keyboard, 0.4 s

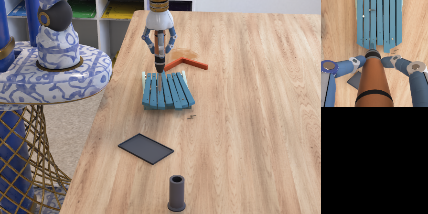R 0 682 1615, 3 100 8, 89 1 -46, 29, tips 0 -25 145, 18 11 144, -18 13 145. Base. Camera 903, 0 48 88, 100 0 0

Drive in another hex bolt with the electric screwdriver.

> d3 f13 w5 k1 x15 middle 0 0 -1
